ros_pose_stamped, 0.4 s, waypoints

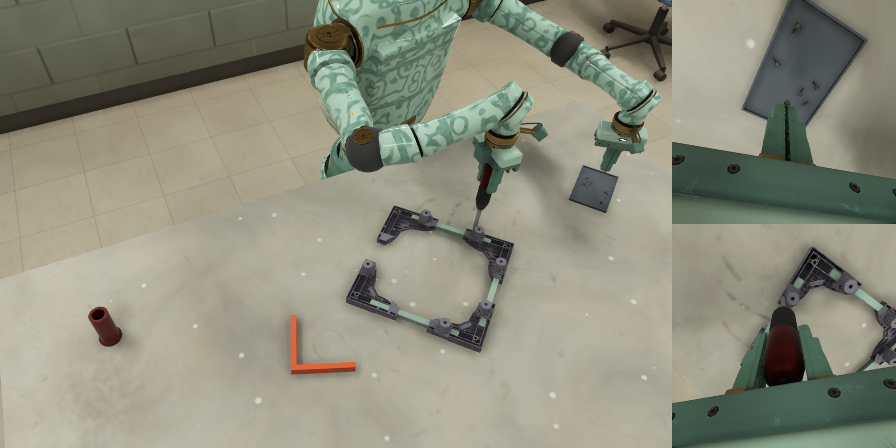R 530 -129 191, 0 -1 -100, 95 -31 0, 32. L 616 278 65, 0 -1 -100, -81 -58 1, 2. Base. Camera 1024 -966 1086, -51 42 -75, 63 78 0
right_pose: {position: {x: 0.5295, y: -0.1293, z: 0.1912}, orientation: {x: 0.810, y: 0.586, z: -0.005, w: 0.005}}
right_gripper: {position: 0.0316}
left_pose: {position: {x: 0.6155, y: 0.2777, z: 0.0652}, orientation: {x: 0.890, y: -0.457, z: 0.000, w: 0.004}}
left_gripper: {position: 0.0016}
base: {forward: 0.0000, left: 0.0000, turn_left: 0.000}

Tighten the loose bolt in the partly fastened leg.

right_pose: {position: {x: 0.5292, y: -0.1297, z: 0.1864}, orientation: {x: 0.810, y: 0.586, z: -0.005, w: 0.005}}
right_gripper: {position: 0.0000}
left_pose: {position: {x: 0.6154, y: 0.2777, z: 0.0652}, orientation: {x: 0.890, y: -0.457, z: 0.000, w: 0.004}}
left_gripper: {position: 0.0000}
base: {forward: 0.0000, left: 0.0001, turn_left: 0.000}
